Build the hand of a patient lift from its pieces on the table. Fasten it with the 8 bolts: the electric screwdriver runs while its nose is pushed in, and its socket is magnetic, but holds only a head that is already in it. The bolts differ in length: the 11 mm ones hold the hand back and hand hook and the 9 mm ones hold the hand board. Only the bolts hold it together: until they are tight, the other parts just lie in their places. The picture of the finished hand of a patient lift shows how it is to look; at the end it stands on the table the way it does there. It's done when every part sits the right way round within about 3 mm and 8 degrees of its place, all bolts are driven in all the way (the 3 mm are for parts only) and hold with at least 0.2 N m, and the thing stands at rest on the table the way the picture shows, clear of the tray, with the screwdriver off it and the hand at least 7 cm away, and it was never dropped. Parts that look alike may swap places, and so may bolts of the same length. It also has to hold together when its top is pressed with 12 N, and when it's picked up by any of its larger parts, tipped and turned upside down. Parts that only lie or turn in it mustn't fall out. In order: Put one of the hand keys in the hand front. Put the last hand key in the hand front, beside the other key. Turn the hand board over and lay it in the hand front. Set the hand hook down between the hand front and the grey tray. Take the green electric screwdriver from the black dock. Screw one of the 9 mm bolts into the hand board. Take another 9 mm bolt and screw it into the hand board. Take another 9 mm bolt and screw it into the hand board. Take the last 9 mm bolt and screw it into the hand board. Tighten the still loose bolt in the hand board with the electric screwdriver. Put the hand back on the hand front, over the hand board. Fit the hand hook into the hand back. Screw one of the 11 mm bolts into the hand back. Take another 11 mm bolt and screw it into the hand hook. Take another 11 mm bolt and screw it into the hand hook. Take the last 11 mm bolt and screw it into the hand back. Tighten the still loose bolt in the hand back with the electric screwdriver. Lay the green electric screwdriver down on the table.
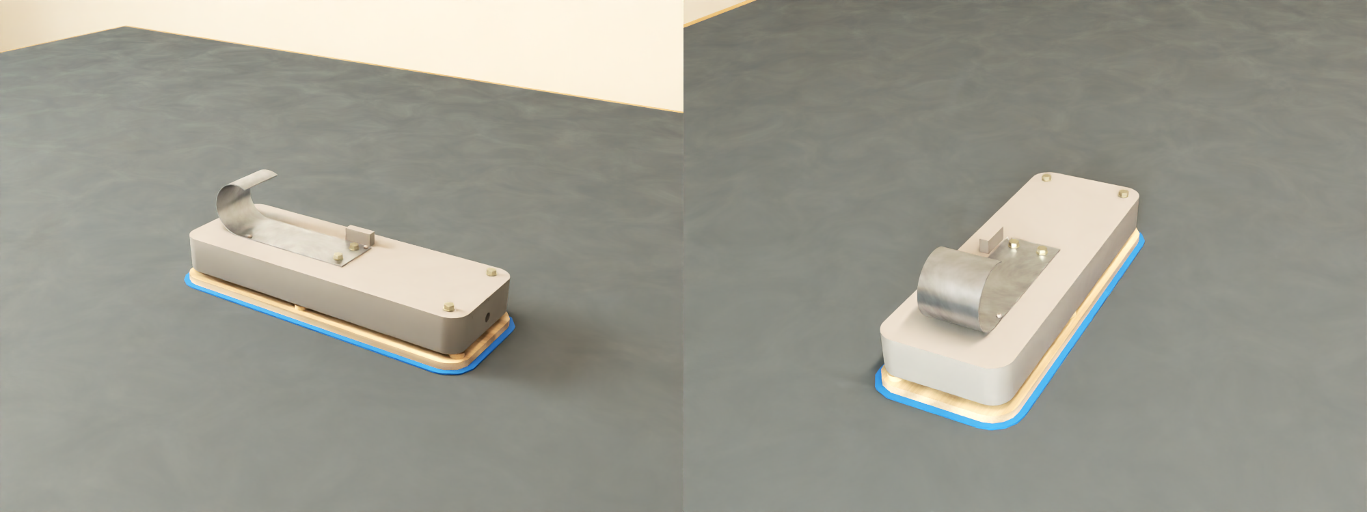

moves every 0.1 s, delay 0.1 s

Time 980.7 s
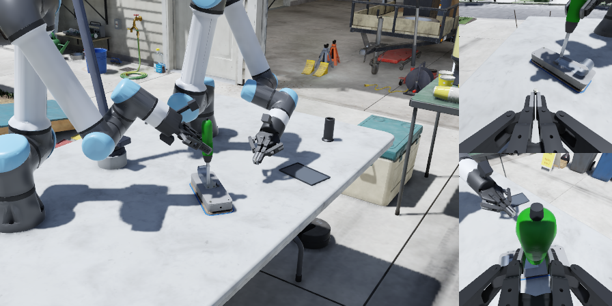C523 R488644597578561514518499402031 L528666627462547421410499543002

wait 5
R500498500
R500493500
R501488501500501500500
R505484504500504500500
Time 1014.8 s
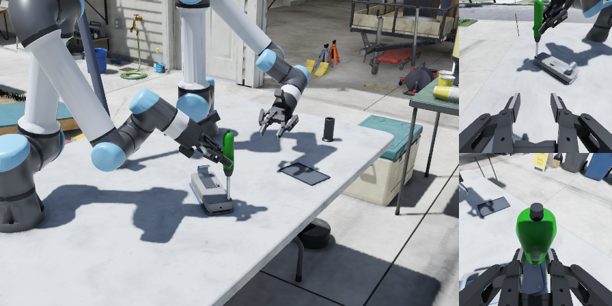C523 R504646578579561510514498401031 L538650642461547421410500544050

hold
hold
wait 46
R501501500
hold
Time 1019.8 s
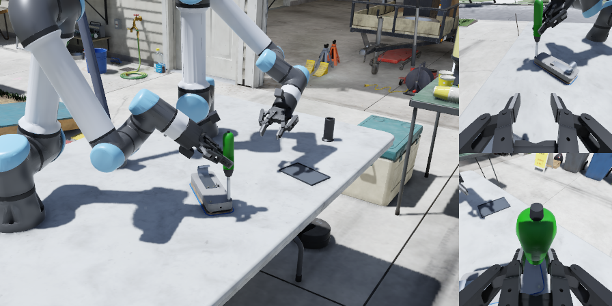C523 R504646578579561510514499401031 L538650642461547421410500544050

R502501499
hold
R501501500
R500502500
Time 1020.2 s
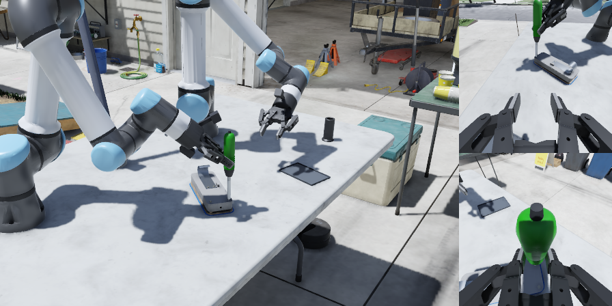C523 R505646578578562511514499401031 L538650642461547421410500544050

R500503500
hold
R501503500
hold
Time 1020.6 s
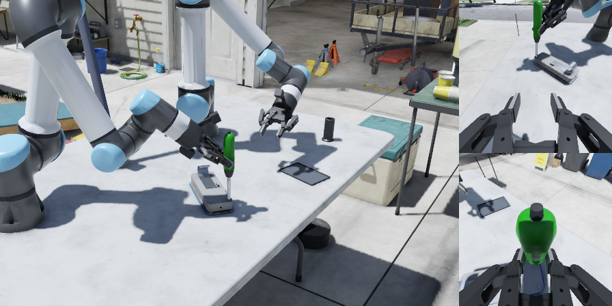C523 R504647578578562510514499401031 L538650642461547421410500544050

R500503500
R500503500
hold
R501503500
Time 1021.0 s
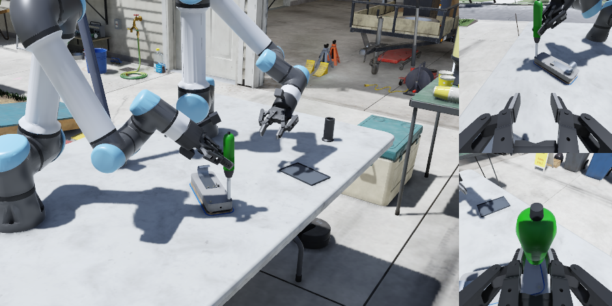C523 R504647578578561510514499401031 L538650642461547421410500544050

hold
hold
hold
hold
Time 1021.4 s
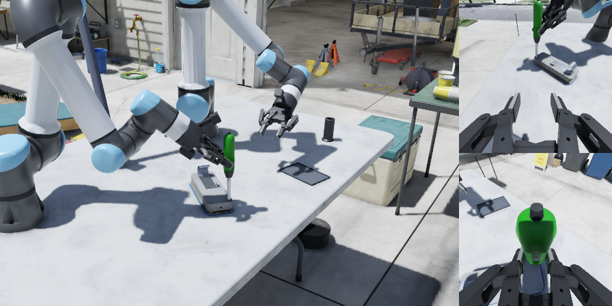C523 R504647578578562510514499401031 L538650642461547421410500544050

R500503500
hold
hold
R501503499
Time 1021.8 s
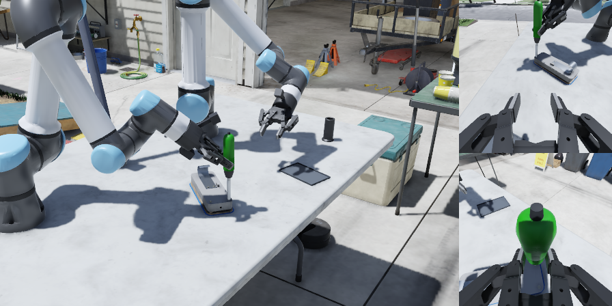C523 R504647578578561510514499401031 L538650642461547421410500544050

hold
hold
hold
hold
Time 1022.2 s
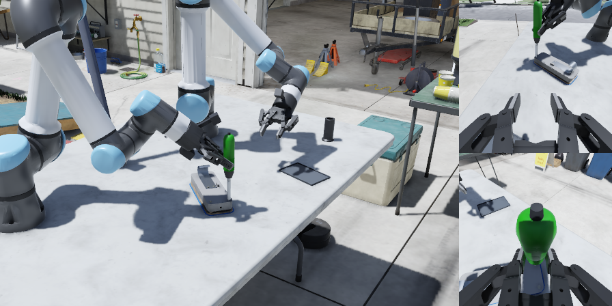C523 R504647578578562511514499401031 L538650642461547421410500544050

R501503500
hold
hold
hold
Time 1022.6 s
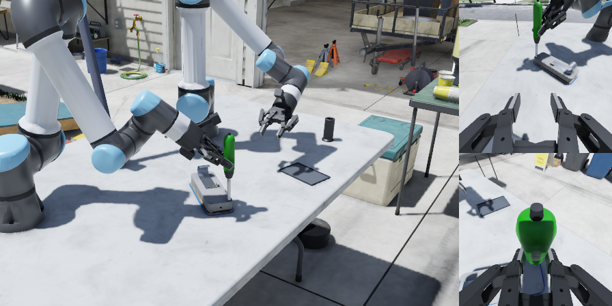C523 R504648578578562510514499401031 L538650642461547421410500544050

hold
R500503500
hold
hold
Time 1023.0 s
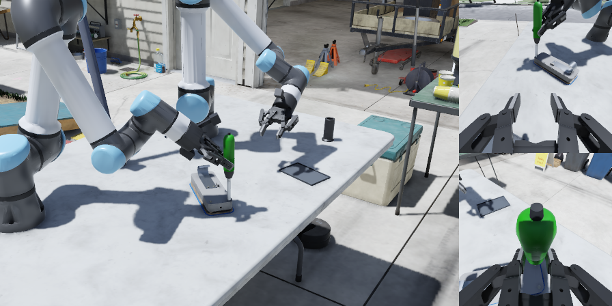C523 R504648578578561510514499401031 L538650642461547421410500544050

R501503500
hold
hold
R500503500
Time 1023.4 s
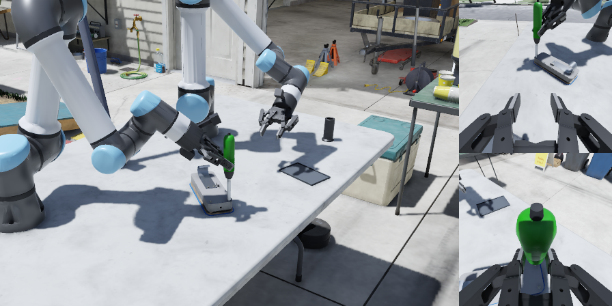C523 R504648578578562510514499401031 L538650642461547421410500544050

hold
hold
hold
hold
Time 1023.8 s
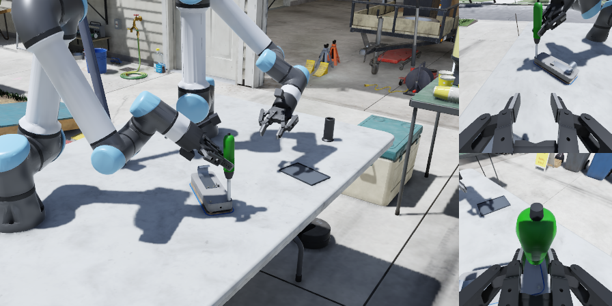C523 R504648578578561511515499401031 L538650642461547421410500544050

hold
R500504500
hold
hold
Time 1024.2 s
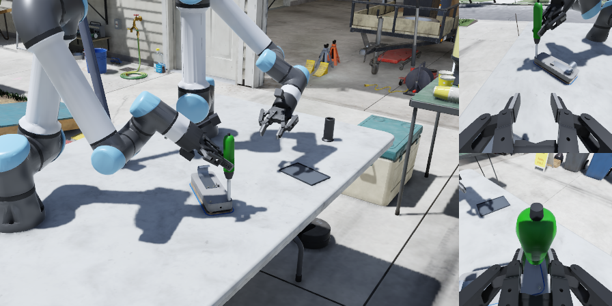C523 R504648578578561510514499401031 L538650642461547421410500544050

hold
hold
hold
hold
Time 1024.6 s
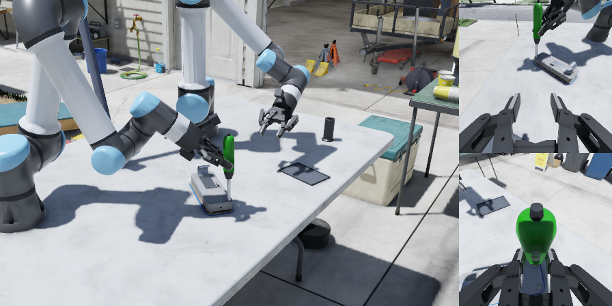C523 R504648578578561510514499401031 L538650642461547421410500544050

hold
R501502500
R501501500500499501500
R500500500500498501500
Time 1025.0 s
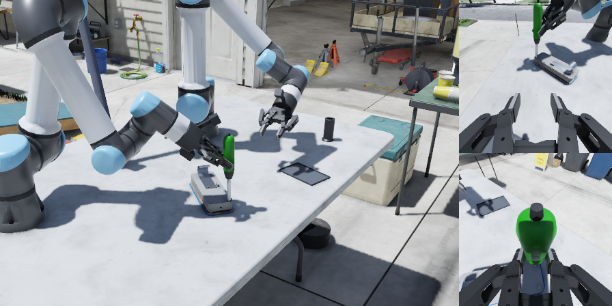C523 R504648578578562510514499401031 L538650642461547421410500544050

R500500499500497500500
R500500499500497500500
R500499500
R500500500499499500500
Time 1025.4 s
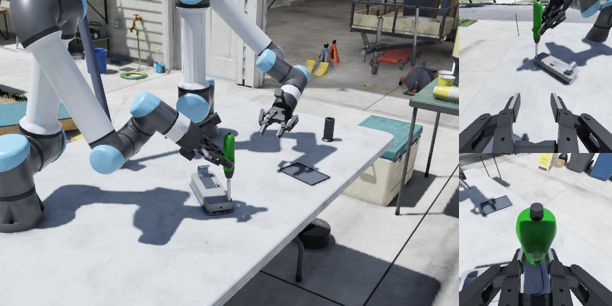C523 R504647578578561514518499402031 L538650642461547421410500544050

R500500500
hold
hold
hold
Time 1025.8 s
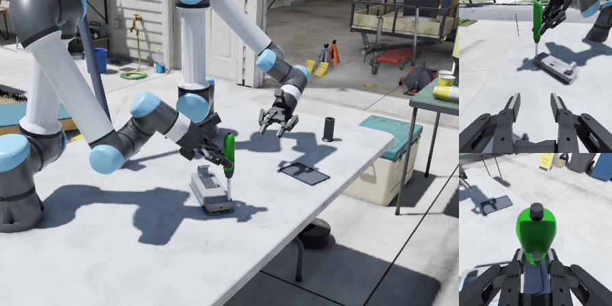C523 R504647578578561514519499402031 L538650642461547421410500544050

hold
hold
hold
hold
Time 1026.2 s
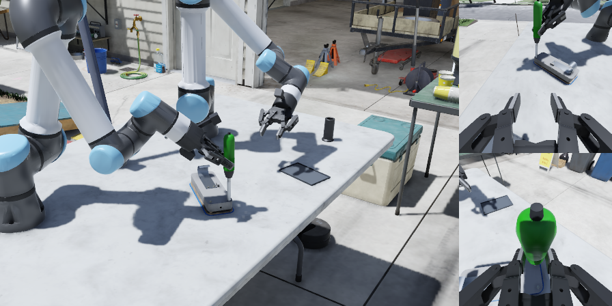C523 R504647578578562514519499402031 L538650642461547421410500544050

hold
hold
hold
hold
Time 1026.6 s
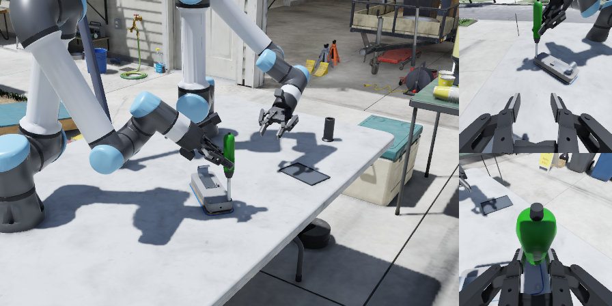C523 R504647578578562514519499402031 L538650642461547421410500544050

hold
hold
hold
hold
